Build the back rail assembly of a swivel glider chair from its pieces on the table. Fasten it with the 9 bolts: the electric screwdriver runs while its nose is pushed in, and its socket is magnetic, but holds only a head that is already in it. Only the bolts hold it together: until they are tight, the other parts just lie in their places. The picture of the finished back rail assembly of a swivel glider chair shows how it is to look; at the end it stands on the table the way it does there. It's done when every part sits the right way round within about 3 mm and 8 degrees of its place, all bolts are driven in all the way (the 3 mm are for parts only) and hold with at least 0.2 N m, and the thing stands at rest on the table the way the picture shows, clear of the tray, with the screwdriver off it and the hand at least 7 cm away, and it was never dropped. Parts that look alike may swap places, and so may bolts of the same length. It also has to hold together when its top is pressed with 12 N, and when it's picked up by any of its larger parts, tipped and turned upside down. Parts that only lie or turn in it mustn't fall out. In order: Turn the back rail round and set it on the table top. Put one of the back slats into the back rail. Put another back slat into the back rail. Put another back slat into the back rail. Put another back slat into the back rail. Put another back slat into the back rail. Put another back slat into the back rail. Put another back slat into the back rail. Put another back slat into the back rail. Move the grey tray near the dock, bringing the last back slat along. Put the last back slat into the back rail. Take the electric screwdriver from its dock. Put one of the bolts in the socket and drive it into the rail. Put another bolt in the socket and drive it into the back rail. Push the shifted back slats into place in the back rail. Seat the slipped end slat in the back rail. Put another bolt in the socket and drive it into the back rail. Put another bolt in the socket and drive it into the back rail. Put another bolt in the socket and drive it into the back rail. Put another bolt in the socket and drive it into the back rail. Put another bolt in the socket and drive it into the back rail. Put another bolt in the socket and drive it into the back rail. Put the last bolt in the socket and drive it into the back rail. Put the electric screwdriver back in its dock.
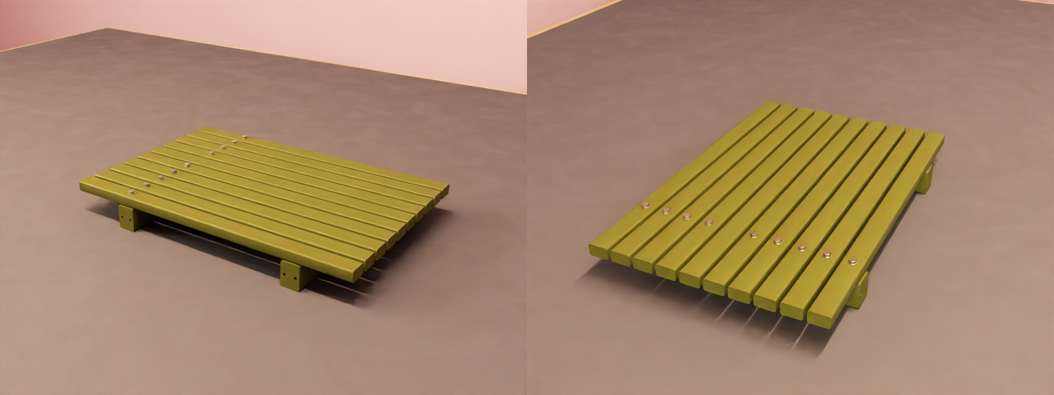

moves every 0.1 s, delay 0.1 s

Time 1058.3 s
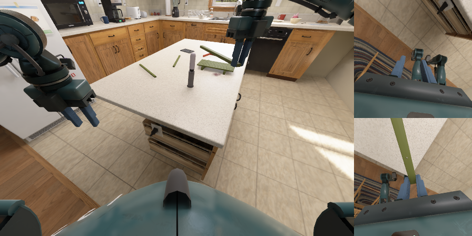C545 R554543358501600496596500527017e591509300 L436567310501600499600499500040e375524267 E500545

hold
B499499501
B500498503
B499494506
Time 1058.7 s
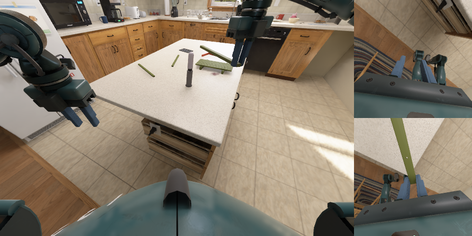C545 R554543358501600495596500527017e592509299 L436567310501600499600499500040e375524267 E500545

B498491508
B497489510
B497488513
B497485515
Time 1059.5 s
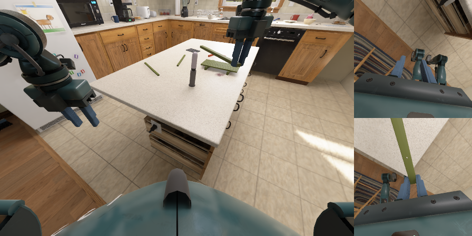C545 R554543358501600495596500527017e591509299 L436567310501600499600499500040e375524269 E500545

B494474526
B494473528
B494471529
B494469531
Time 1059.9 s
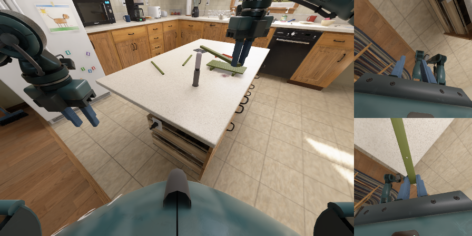C545 R554543358501600495596500527017e592509299 L436567310501600500600499500040e375524267 E500545

B493468533
B492467534
B492465535
B492464537
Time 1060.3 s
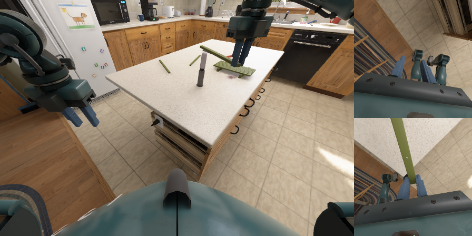C545 R554543358501600495596500527017e591509298 L436567310501600499600499500040e374524269 E500545

B493463538
B492462539
B492461540
B492460540
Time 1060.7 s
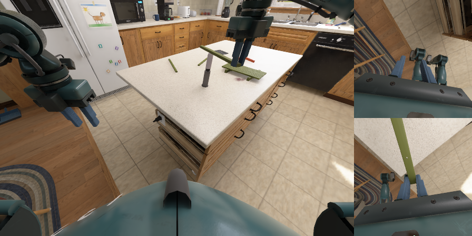C545 R554543358501600495596500527017e591509298 L436567310501600499600499500040e374524270 E500545

B492459541
B491459541
B491459542
B491459542
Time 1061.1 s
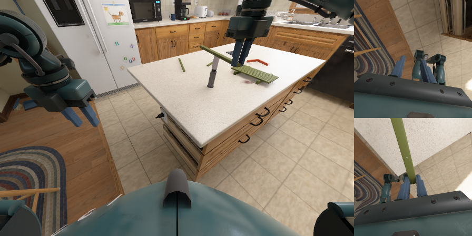C545 R554543358501600495596500527017e591509298 L436567310501600500600499500040e374524270 E500545

B492459542
B492459541
B492459541
B491459541
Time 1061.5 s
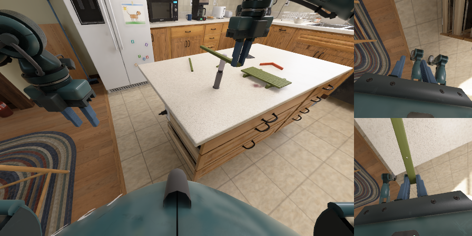C545 R554543358501600495596500527017e591509298 L436567310501600500600499500040e374524270 E500545

B491461541
B492461540
B492462539
B492463538
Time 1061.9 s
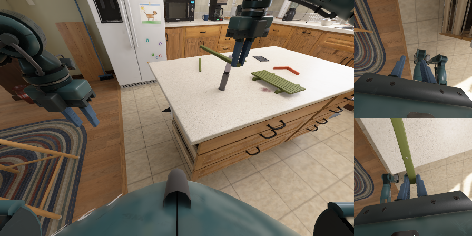C545 R554543358501600495596500527017e591509298 L436567310501600500600499500040e374524269 E500545

B492464537
B493465535
B493466534
B493467533
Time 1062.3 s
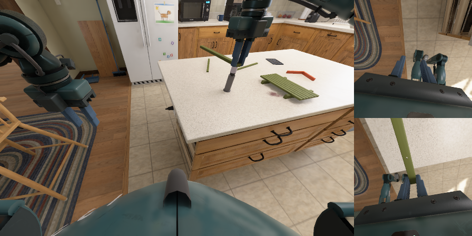C545 R554543358501600495596500527017e591509298 L436567310501600500600499500040e374524269 E500545

B493469531
B494471529
B494473528
B494475526
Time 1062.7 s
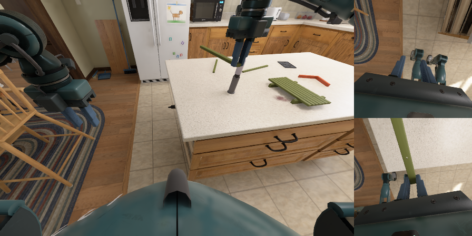C545 R554543358501600495596500527017e591509298 L436567310501600500600499500040e374524269 E500545

B495477524
B495479521
B496481519
B496483517
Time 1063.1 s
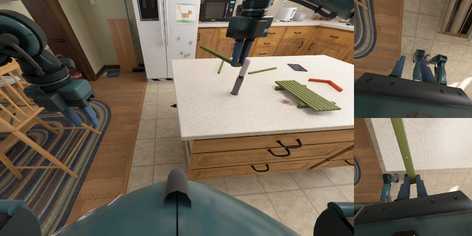C545 R554543358501600495596500527017e592509299 L436567310501600500600499500040e375524267 E500545

B497486515
B497488513
B498490510
B498492508
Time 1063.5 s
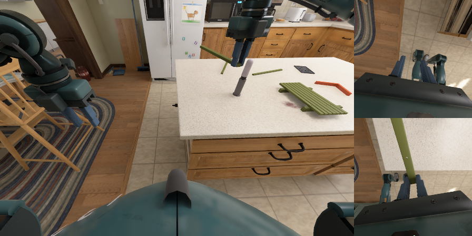C545 R554543358501600495596500527017e592509299 L436567310501600499600499500040e375524267 E500545

B498495505
B499497503
hold
B501497499
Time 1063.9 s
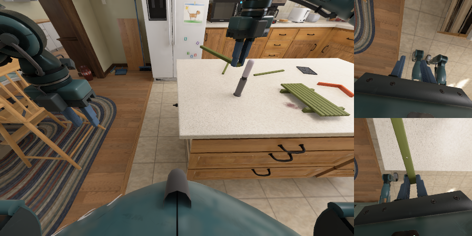C545 R554543358501600496596500527017e592509299 L436567310501600500600499500040e375524267 E500545

B502493497
B503489495
B504486494
B506482492
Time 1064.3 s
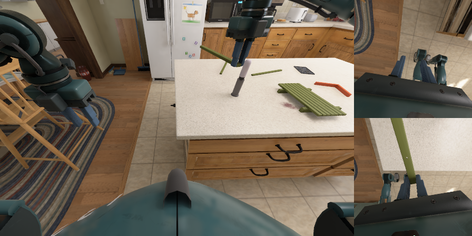C545 R554543358501600495596500527017e591509299 L436567310501600499600499500040e374524267 E500545

B507478491
B507475489
B508473488
B509470487
